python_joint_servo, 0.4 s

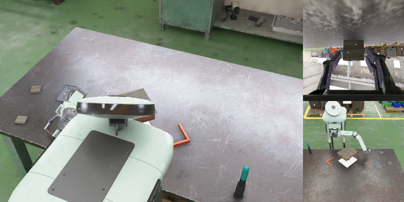R joints -80 99 124 65 104 113 40, 402 577 50, -83 27 -48, -30 -95 0, 70. Torso joints 614. Base. Camera -524 -422 1448, 66 29 -69, 39 -92 -1
arm.servo_j([-1.398, 1.732, 2.161, 1.132, 1.821, 1.966, 0.703])
arm.gripper.move(0.070)
torso.move(0.614)
base.move(0.000, 0.000, 0.000)

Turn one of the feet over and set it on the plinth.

arm.servo_j([-1.400, 1.732, 2.158, 1.138, 1.820, 1.966, 0.700])
arm.gripper.move(0.050)
